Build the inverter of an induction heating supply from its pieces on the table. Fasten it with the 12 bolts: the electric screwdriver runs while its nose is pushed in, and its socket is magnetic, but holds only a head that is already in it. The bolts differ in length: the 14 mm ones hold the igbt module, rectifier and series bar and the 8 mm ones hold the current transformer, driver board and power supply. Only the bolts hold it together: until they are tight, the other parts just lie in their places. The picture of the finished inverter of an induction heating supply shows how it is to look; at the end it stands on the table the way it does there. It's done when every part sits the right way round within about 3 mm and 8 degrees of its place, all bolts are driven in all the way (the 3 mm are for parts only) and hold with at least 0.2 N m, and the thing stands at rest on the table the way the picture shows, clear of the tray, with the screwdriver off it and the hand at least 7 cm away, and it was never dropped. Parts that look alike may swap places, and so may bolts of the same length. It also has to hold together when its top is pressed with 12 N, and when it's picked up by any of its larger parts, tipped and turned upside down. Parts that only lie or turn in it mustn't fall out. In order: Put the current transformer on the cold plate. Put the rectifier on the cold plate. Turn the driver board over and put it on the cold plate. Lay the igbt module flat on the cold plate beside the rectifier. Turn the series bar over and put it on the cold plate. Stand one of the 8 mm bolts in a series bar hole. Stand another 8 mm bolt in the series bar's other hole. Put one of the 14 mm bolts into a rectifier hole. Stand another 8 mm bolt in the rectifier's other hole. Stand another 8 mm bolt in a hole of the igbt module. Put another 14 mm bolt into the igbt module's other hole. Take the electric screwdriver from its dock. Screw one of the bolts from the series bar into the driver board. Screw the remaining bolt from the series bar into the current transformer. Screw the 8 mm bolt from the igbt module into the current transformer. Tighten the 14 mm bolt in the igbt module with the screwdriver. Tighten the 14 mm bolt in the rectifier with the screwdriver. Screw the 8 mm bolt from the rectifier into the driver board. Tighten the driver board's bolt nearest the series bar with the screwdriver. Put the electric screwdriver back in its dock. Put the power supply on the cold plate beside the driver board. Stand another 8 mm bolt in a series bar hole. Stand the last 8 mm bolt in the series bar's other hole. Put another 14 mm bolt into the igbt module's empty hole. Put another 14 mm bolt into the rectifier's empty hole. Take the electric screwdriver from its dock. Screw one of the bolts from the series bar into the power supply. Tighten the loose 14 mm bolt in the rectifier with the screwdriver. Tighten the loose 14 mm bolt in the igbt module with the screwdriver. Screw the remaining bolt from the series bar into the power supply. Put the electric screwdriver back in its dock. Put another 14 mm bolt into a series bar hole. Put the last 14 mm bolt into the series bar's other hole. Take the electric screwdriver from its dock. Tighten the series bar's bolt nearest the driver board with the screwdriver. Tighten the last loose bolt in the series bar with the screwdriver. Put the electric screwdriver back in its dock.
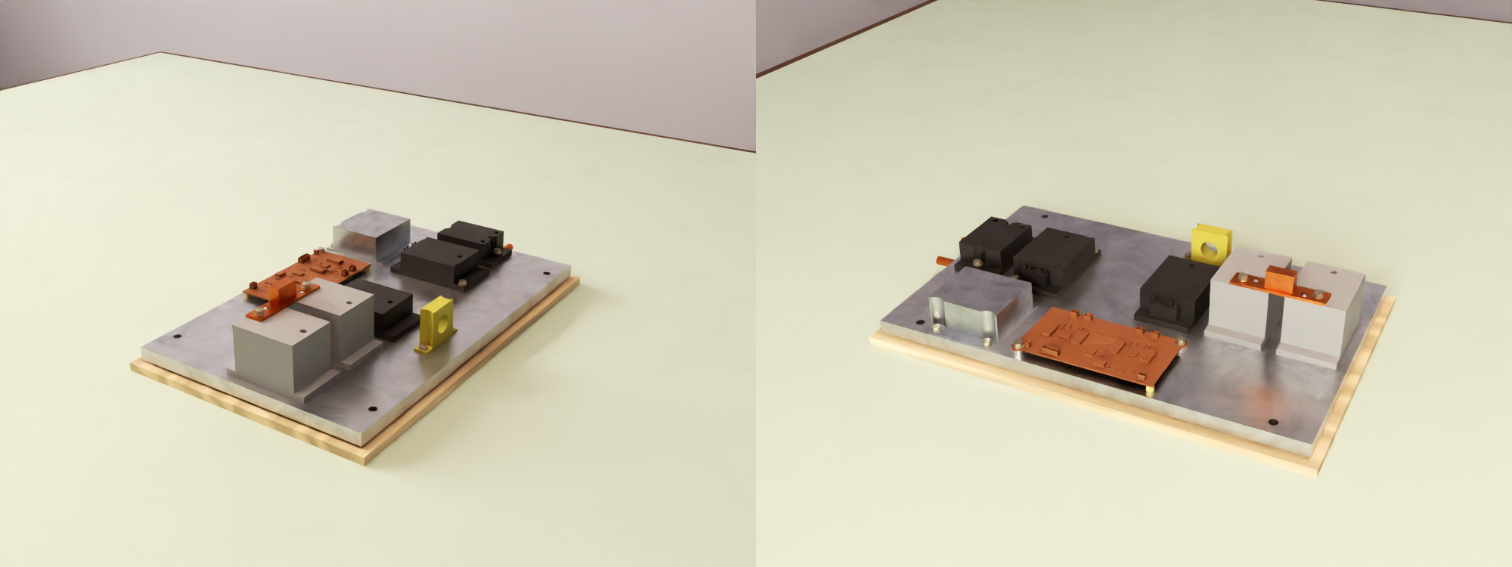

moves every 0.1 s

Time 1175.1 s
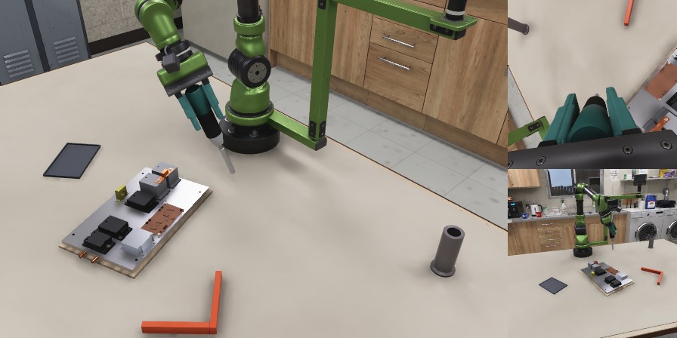C536 R480625463543587476413534464038e494554541

R548497474497488493500
R548497475497489494500
R548497476497490495500
R549497477496490496500
R549497478496491497500
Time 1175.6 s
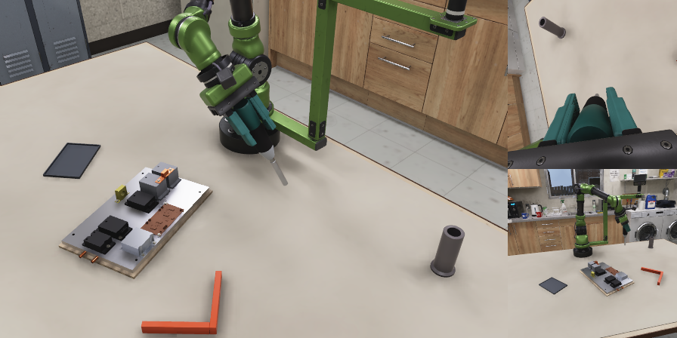C536 R506624450556581482426539445038e488555534

R549497479496492498500
R549497480495493499500
R549496480495494500500
R549496481495494501500
R550496482495494501500
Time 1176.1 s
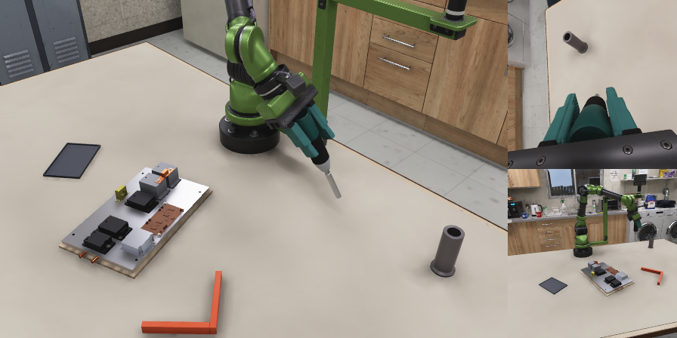C536 R533622439560579484435535432038e486558523

R550496483495494502500e502509475
R549495484495495503500
R549494484494495503500
R550494485494495504500
R550495486494495506500
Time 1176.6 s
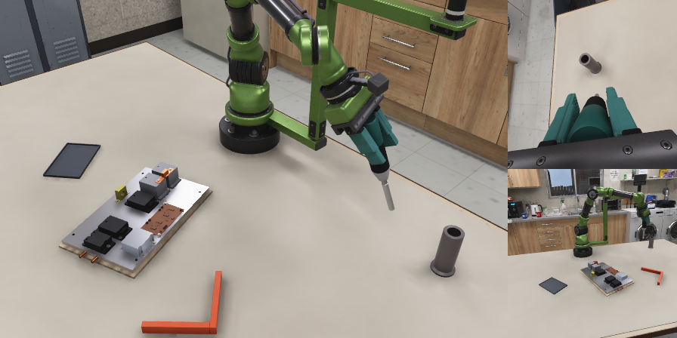C536 R560620431557580483442525423038e491564509

R551496487494495507500
R550496487493496508500
R547496488494496508500
R544496489495496507500e536523479
R534498491496497506500e528522481
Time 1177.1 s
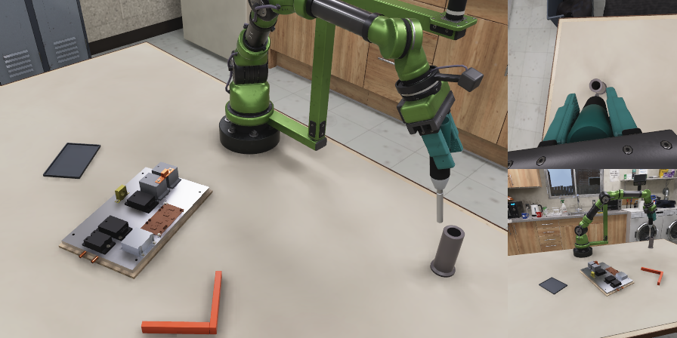C536 R586619425547586480447509416038e510574497

R522500494496498504500
R511501497498499502500e509510493
R504500499499500501500
hold
hold
